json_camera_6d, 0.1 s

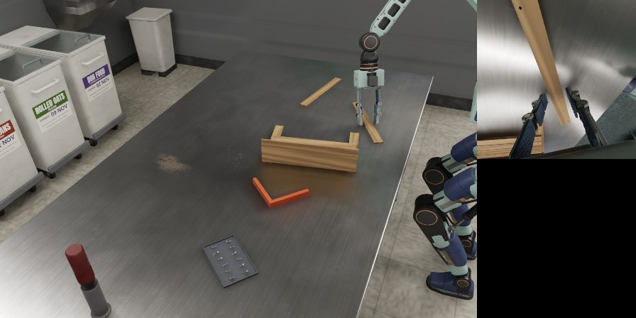R 492 -151 1559, 8 96 28, 100 -8 0, 47. Base. Camera 859, -6 -80 -59
{"arm": {"position": [0.492, -0.151, 1.559], "rotation": [-0.024, -0.281, 0.960, 0.996, -0.084, 0.001], "gripper": 0.047}, "base": [0.000, 0.000, 0.000]}

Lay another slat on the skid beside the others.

{"arm": {"position": [0.492, -0.151, 1.559], "rotation": [-0.024, -0.280, 0.960, 0.996, -0.084, 0.000], "gripper": 0.047}, "base": [0.000, 0.000, 0.000]}
